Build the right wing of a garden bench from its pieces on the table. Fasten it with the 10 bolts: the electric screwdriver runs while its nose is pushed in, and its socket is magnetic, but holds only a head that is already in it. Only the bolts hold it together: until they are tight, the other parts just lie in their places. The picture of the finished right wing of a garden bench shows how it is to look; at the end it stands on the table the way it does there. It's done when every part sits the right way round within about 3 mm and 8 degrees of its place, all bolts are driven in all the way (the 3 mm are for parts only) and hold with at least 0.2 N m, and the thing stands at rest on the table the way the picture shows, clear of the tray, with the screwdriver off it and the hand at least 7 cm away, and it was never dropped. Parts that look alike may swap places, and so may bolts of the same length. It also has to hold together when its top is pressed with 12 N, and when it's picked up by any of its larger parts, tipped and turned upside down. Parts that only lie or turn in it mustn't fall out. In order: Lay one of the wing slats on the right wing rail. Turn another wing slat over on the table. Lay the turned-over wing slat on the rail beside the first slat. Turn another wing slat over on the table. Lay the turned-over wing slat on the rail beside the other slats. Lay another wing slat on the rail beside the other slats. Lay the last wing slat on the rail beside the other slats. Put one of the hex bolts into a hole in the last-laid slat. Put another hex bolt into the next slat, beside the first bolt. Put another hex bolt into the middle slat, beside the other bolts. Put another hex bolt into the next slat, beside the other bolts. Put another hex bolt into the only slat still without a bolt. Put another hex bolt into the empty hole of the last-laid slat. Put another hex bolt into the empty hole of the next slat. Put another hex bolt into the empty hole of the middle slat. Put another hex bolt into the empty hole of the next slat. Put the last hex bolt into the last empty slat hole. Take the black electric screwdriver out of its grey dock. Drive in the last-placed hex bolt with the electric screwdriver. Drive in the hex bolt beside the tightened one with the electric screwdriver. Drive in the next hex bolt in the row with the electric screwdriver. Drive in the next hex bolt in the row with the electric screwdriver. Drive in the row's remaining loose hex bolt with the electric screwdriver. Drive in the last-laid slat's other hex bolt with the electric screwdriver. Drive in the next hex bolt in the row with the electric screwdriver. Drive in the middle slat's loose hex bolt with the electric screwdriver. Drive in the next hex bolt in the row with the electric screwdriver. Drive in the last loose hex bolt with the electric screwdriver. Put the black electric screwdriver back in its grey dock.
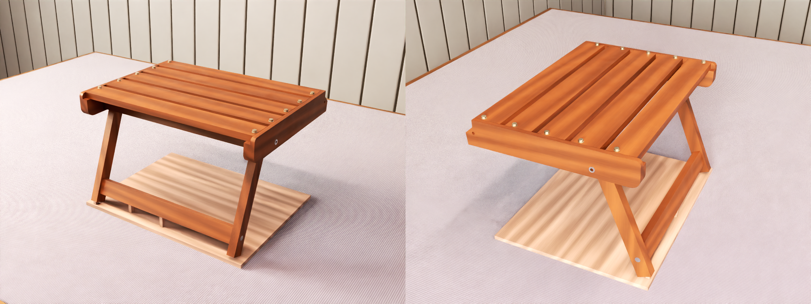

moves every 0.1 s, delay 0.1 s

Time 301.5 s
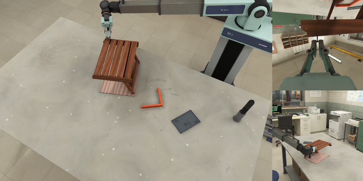C557 R452740509512523403599501512006e470723559

hold
hold
hold
hold
hold
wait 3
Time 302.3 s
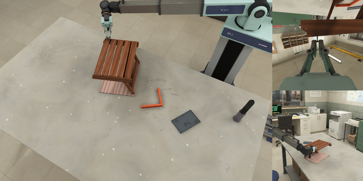C557 R452740509512523403599501512006e470723559

hold
R499500501
R499499501
R499500501
hold
hold
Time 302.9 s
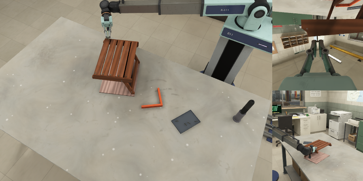C557 R452740510512523403599501512006e470723560

R499501500
hold
R500502500
hold
R500503500
R500505500501500499500
R500500500500500500500
R500500500501500500500
hold
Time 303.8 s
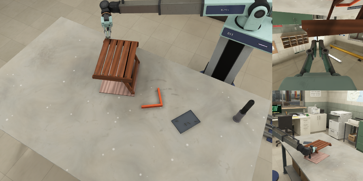C557 R452741510512523403599500512006e470724560

hold
hold
hold
hold
hold
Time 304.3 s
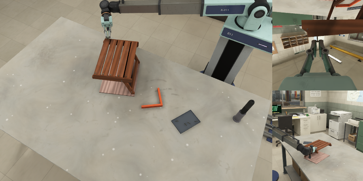C557 R452740510512523403599501512006e470723560

hold
hold
hold
hold
hold
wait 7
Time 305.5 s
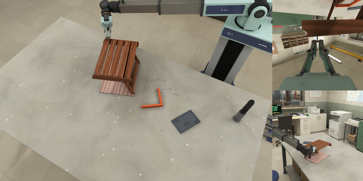C557 R452740510512523403599501512006e470723560

hold
hold
hold
R500501500
hold
R500502500
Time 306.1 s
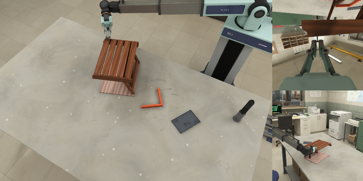C557 R452740510512523403599501512006e470723560

hold
hold
R500501500
hold
R500502500
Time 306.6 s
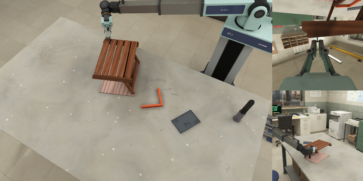C557 R452741510512523403599501512006e470724560

hold
hold
R500501500
hold
R500502500
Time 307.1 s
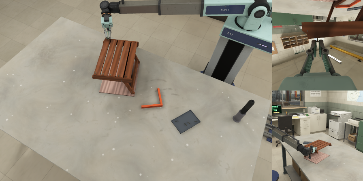C557 R452741510512523403599501512006e470724560

hold
hold
R500501500
R500502500
hold
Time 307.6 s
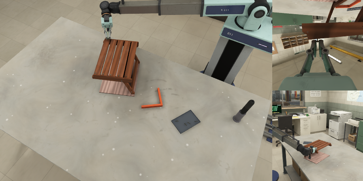C557 R452742510512523403599501512006e470725560

R500501500500500499500
R500501500
hold
R500502500
hold
R500502500
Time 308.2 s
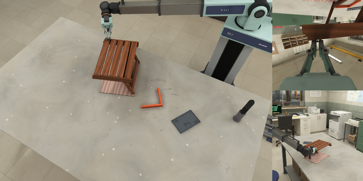C557 R452742510512523403599500512006e470725560

hold
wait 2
R500501499
hold
R499501500
hold
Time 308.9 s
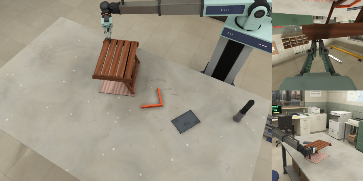C557 R452742510512523403599500512006e470725560

R499502501
R500501501
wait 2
R501502500
R501501500
R501501499
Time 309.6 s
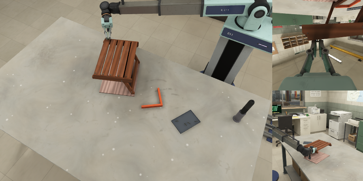C557 R452742510512523403599500512006e470725560

hold
R500501498
hold
R499501498
R498501498
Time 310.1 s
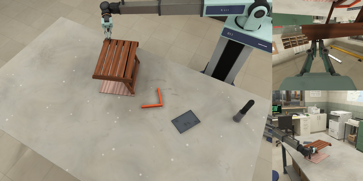C557 R452743510512523403599500512006e470725560

R497501498
R497501499
hold
R498501499500500501500
R499501500
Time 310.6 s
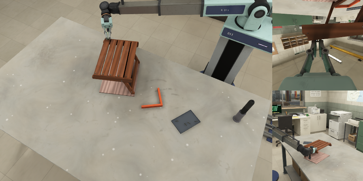C557 R452742510512523404599499513006e469725560

R500502500500499501500
hold
R501501501500498500500
hold
hold
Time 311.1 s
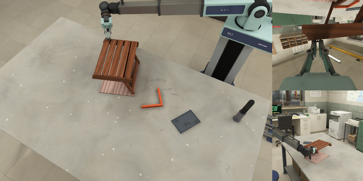C557 R452742510514523404599500514006e469725560

hold
hold
hold
R500501502
R500501503
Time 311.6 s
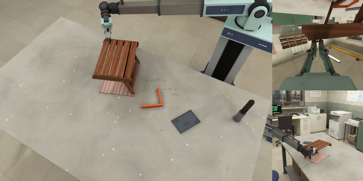C557 R452742510514523404599500515006e469725560

R501501503
R501501503
R502501504
hold
R501501503
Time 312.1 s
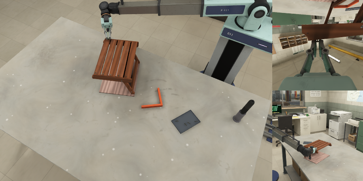C557 R452742510514523404599501515006e469726560

R500501501500501500500
R499500500
R499498499
hold
R499499499500501500500
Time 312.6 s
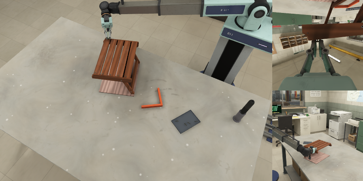C557 R452742510513523404599501514006e469725560

hold
R500501499
hold
R500502499
hold
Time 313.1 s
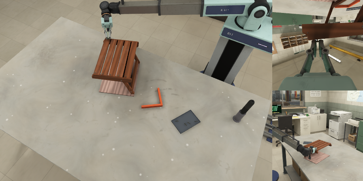C557 R452742510512523403599500513006e470725560

hold
R500501499
R500502500500499500500
R499501498
R498501497
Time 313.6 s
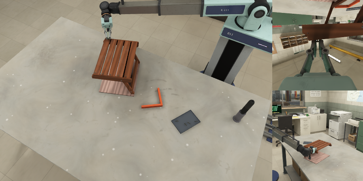C557 R452742510513523403599501513006e469726560

hold
R498502499
hold
R499502500
hold
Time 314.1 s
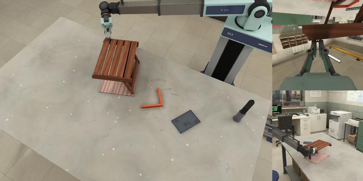C557 R452742510514523404599500514006e469726560

R499501500501500500500
hold
hold
R502501500
R503500500
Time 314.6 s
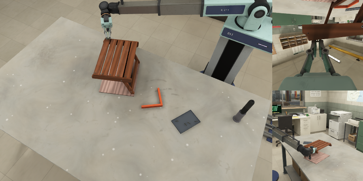C557 R452742510514523404599500514006e468725560

R503499499
R503498499
R503499498
R503500497
hold
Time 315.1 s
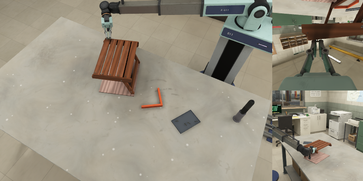C557 R452742510513524404599500514006e470725560

R503501497
R502501498
R502501499500500499500
R501501499500501499500
R500500500
